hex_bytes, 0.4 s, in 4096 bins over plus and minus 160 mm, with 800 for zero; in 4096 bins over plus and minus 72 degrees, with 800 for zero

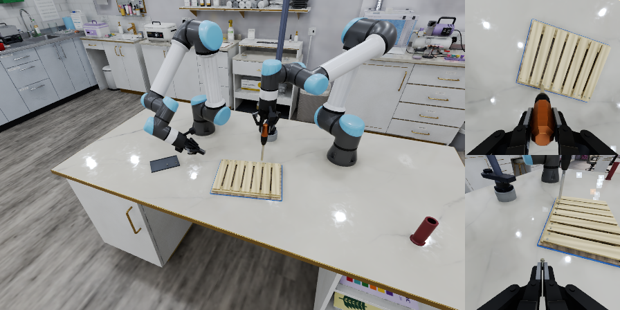R -183 721 997, 78 62 9, 12 0 -99, 2. L 137 571 963, -3 100 -2, -99 -4 -12, 29. Camera 805, -2 60 80, 100 3 0

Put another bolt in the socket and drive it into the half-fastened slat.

800800800800800800FE168CB527636D17FB7FBE1F
